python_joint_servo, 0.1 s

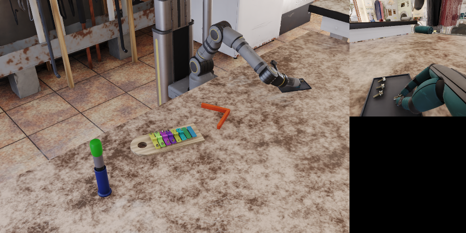R joints 6 24 5 93 64 64 -47, 511 168 21, -35 65 -68, 86 50 3, 0, tips 14 31 105, 14 49 105, 5 37 60. Torso joints 260. Base. Camera 1354 -1260 967, -63 52 -58, 65 76 -3
arm.servo_j([0.105, 0.422, 0.089, 1.621, 1.114, 1.109, -0.825])
arm.gripper.move(0.000)
arm.move_thumb(0.014, 0.031, 0.105)
arm.move_index(0.014, 0.049, 0.105)
arm.move_middle(0.005, 0.037, 0.060)
torso.move(0.260)
base.move(0.000, 0.000, 0.000)

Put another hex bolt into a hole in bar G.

arm.servo_j([0.027, 0.332, 0.063, 1.637, 0.957, 0.994, -0.767])
arm.move_thumb(0.013, 0.034, 0.104)
arm.move_index(0.014, 0.046, 0.105)
